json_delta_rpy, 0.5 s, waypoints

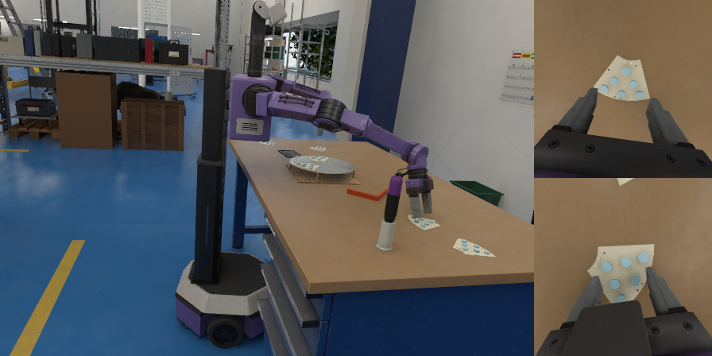R 675 -448 38, 22 -26 -94, -77 -64 0, 66. L 467 639 99, 0 -1 -100, 23 97 -1, 72. Base. Camera 53 -1746 523, 5 95 -29, 100 -2 8

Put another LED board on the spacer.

{"right": {"position": {"x": 0.0, "y": -0.2, "z": -19.3}}, "left": {"position": {"x": 0.4, "y": 0.2, "z": 0.4}, "rotation": {"roll": 0.1, "pitch": 0.0, "yaw": 0.0}}, "base": {"forward": 0.1, "left": 0.0, "turn_left": 0.0}}
